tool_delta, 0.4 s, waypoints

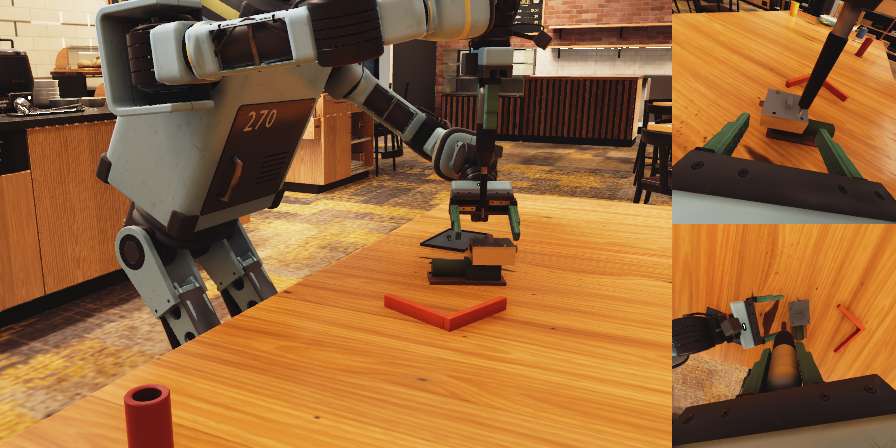R 256 100 1140, 0 100 0, 4 0 -100, 32. L 267 297 1147, -6 47 -88, -100 0 7, 92. Base. Camera 369, 0 24 97, 100 1 0

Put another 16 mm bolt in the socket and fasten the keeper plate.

R484522519500499500468 L497500531500500500500 B500500500
